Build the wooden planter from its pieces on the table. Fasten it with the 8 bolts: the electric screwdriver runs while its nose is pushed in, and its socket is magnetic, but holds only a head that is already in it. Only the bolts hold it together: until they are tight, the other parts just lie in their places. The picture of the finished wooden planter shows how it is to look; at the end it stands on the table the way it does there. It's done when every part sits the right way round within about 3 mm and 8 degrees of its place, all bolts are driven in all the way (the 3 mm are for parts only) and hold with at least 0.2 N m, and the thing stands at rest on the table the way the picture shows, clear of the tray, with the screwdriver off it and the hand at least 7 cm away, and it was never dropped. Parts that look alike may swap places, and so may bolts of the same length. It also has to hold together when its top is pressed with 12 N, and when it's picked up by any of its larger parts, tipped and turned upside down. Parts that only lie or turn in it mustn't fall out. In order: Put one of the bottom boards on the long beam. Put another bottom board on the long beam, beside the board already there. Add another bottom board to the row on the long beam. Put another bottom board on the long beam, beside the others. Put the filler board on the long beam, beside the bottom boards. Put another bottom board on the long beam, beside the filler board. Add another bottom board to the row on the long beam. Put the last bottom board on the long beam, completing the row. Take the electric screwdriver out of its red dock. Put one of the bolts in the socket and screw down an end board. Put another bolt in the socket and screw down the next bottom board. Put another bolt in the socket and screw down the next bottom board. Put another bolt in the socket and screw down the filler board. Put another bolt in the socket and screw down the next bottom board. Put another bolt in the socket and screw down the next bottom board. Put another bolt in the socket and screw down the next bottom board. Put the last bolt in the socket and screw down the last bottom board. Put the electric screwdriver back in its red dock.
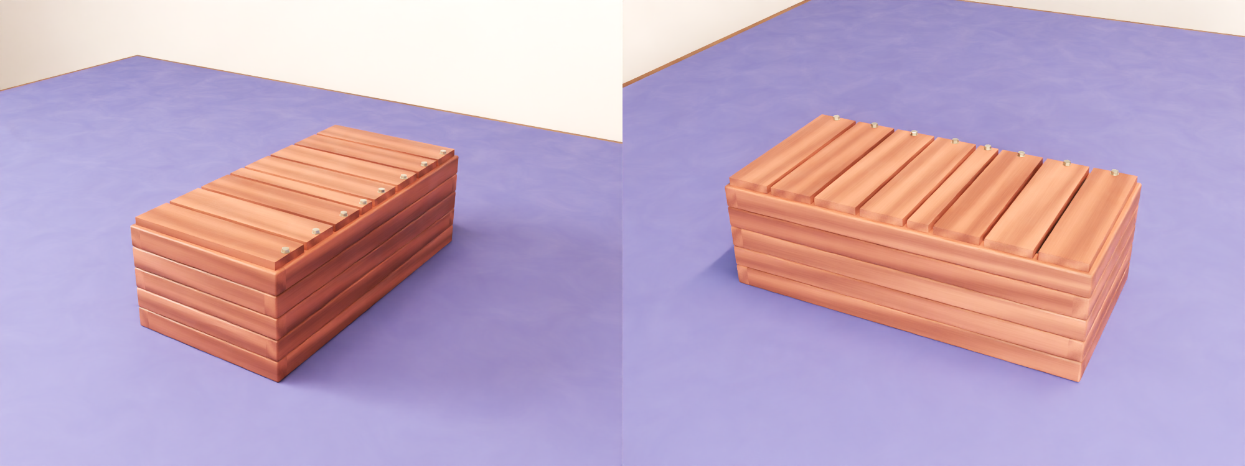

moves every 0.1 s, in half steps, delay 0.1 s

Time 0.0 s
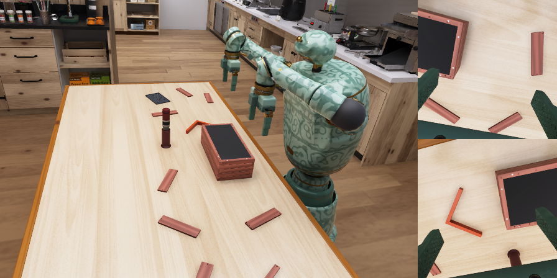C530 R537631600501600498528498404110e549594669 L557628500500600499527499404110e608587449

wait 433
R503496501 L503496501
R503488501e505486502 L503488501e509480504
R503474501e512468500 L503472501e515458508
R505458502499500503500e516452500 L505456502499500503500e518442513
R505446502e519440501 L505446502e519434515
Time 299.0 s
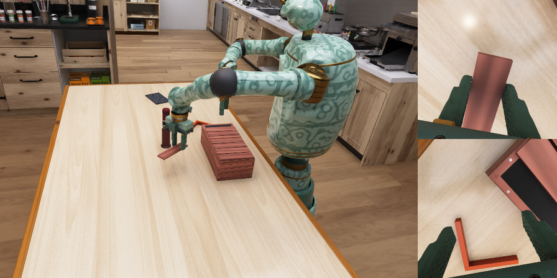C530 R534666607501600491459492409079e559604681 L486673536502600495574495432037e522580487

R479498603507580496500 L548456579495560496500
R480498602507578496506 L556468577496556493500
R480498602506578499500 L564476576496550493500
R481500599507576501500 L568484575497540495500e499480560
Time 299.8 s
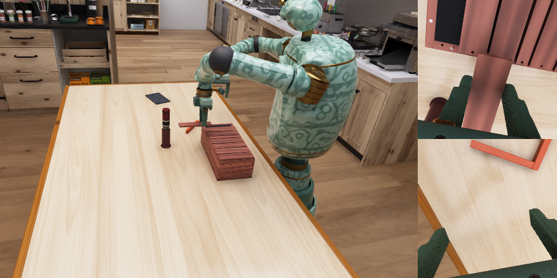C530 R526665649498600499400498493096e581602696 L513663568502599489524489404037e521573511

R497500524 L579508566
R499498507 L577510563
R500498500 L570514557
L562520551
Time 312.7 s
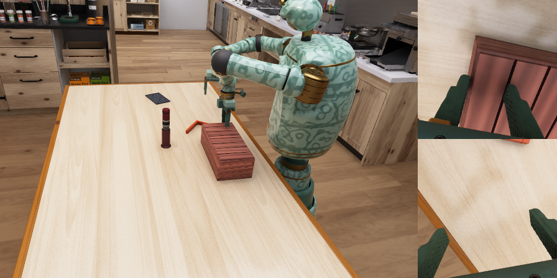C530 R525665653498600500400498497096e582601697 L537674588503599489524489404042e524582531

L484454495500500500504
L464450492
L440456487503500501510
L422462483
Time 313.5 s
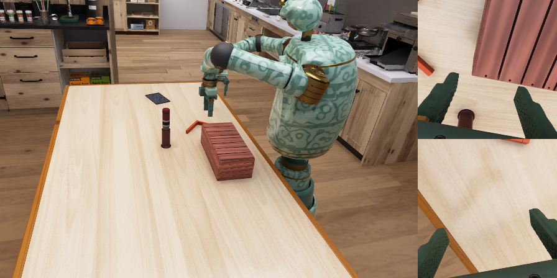C530 R525665653498600500400498497096e582601697 L512658583502600493525492403078e522573521

L404472479504498503511
L407472480504498503500
L404472479504498503506
L409474479504500503500
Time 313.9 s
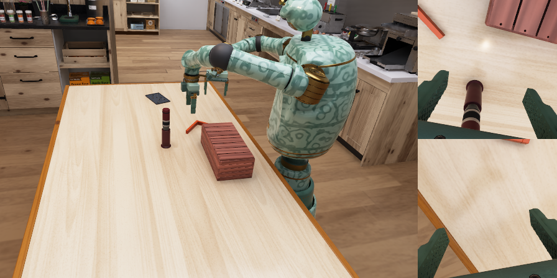C530 R525665653498600500400498497096e582601697 L492652578502600496526495404095e522573518

L409474479504500503500
L414474481504498503500
L428476485504498503500
L446482488
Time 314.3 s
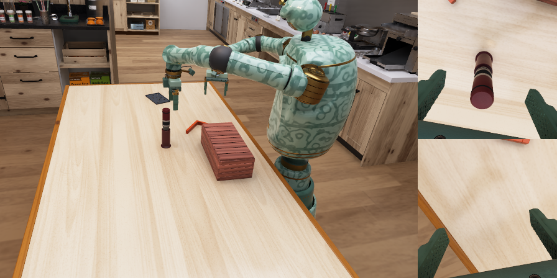C530 R525665653498600500400498498096e582601697 L473647574501600499527499404095e522576521

L467490493
L487496498
hold
hold
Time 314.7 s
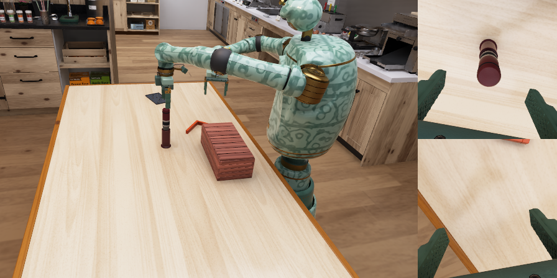C530 R525665653498600500400498497096e582601697 L467645573501600499527499404095e522579526

hold
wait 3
L500506500500500500483
L499528498
L500552496500500500460
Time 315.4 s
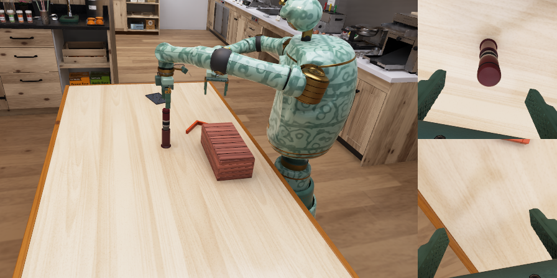C530 R525665653498600500400498497096e582601697 L467645573500600499527499404092e522580526

L500570496500500500472
L501578497
L502574499
L502564499
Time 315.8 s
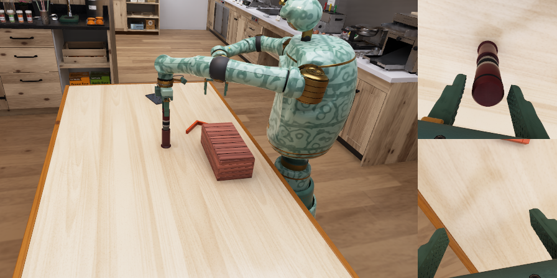C530 R525665653498600500400498497096e582601697 L467659572501600499527499404050e522588527

L502552499
L500536500e509528516
L500516500
L502504499
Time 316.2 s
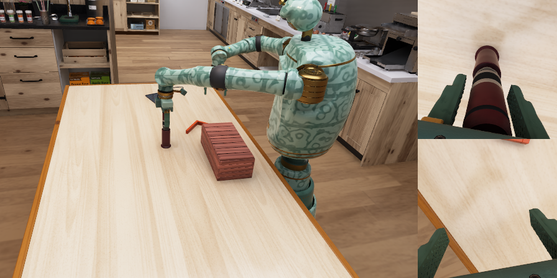C530 R525665653498600500400498498096e582601697 L467671572501600499527499404050e523596530

hold
hold
hold
L500498500500500500460
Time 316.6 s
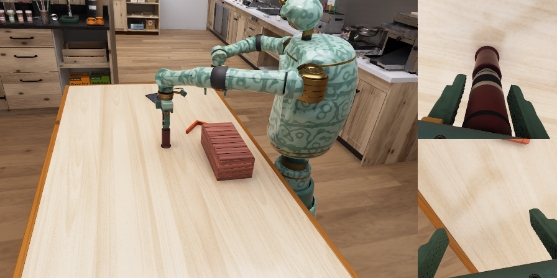C530 R525665653498600500400498497096e582601697 L467671572501600499527499404050e523596530

L500498500500500500460
L500498500500500500462
L502500499
hold
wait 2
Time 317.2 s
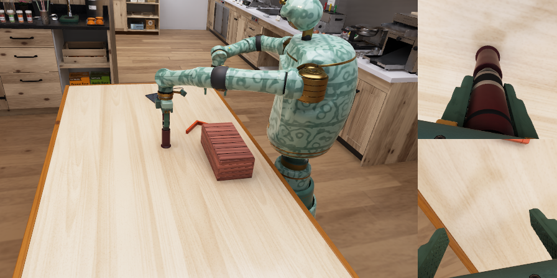C530 R525665653498600500400498498096e582601697 L467671572500600499527499404034e523596530

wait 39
L502496499
L502476499
L502452499
L501432497
L502424499
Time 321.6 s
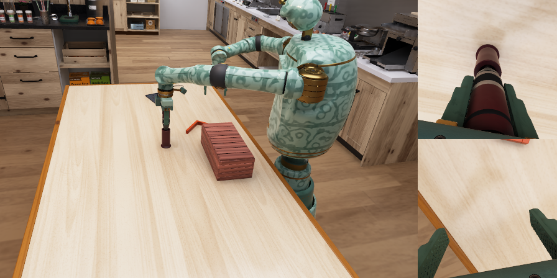C530 R525665653498600500400498497096e582601697 L467665572500600499527499404034e522590527

L500422500
L503420501
L503414501
L500406500
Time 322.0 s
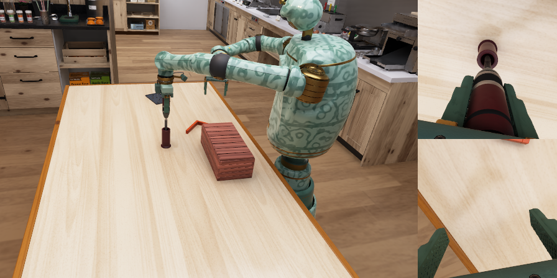C530 R525665653498600500400498498096e582601697 L467651572500600499527499404034e522583526

L500420500
L503444501
L503470501
L502488499
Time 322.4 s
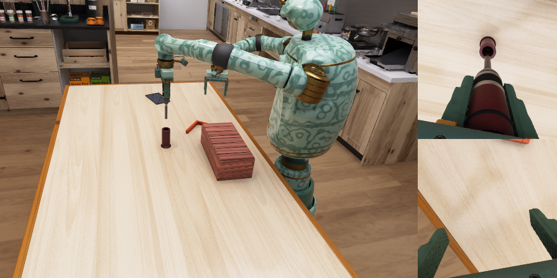C530 R525665653498600500400498498096e582601697 L467635572501600499527499404034e523574526

hold
hold
hold
B502494505
B505483514
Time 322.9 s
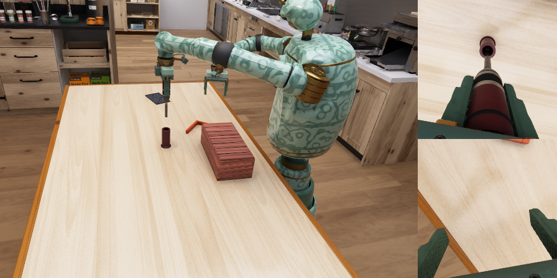C530 R525665653498600500400498497096e581601698 L467634572501600499527499404034e523573527

B509469526
B513458536
B516450543
B517445547
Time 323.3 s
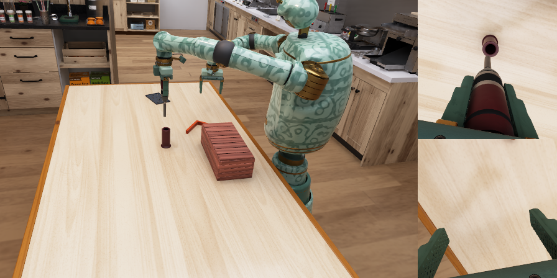C530 R517665658498600500400498491096e571601706 L465634574501600499533499406034e524573531

B517444547
B516448544
B514455538
B510467528
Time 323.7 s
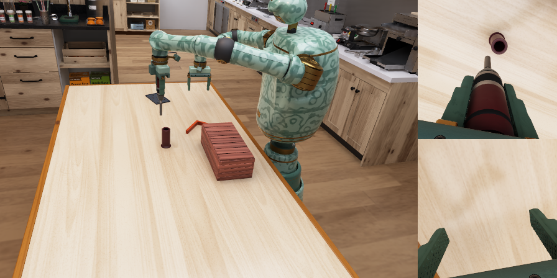C530 R500665667498600500403498477096e547601721 L460634576501600499546499411034e524573542

B506480517
B502491507
B501490508
B501480515
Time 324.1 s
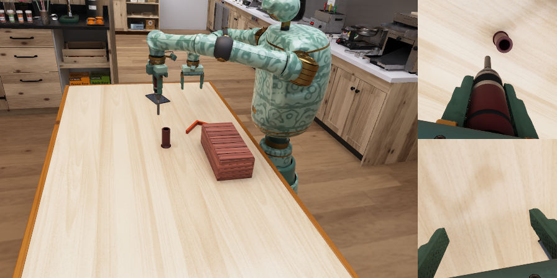C530 R492665670498600500404498471096e535601727 L458634577501600500551499414034e524573547

B501469524
B501461530
B501455536
B502450540
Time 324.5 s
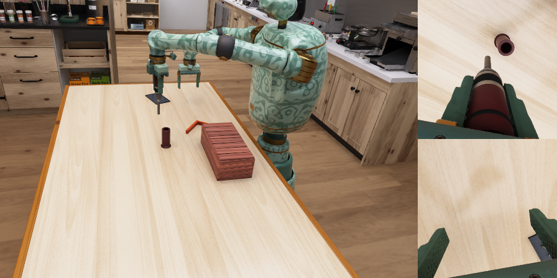C530 R487665674498600500406498466096e526601734 L458634579501600499556499417034e526574553

B503449541
B502451539
B502455535
B501463529
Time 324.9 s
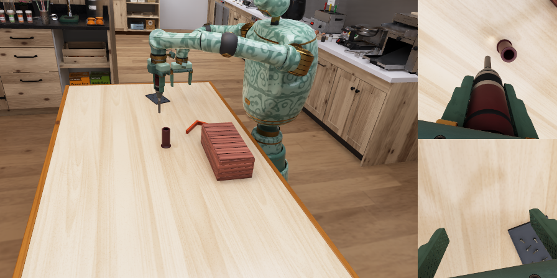C530 R475665680498600499411498455096e508601744 L458634582501600500566499425034e529573564

B501471523
B501482514
B500492506
B498493506
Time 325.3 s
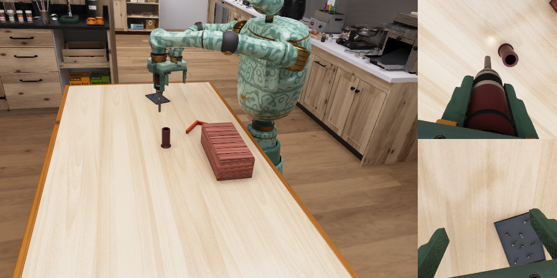C530 R468665683498600499414498449096e497601749 L458634584501600499571499429034e530573571

B496486512
B494476519
B493468526
B492463531
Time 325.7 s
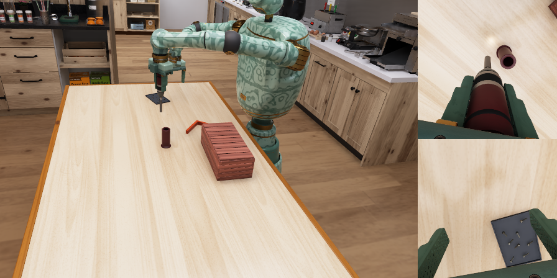C530 R467665684498600499416498446096e492601751 L459634585501600500573499432034e532573575

B491458536
B490456537
B490454538
B490457535
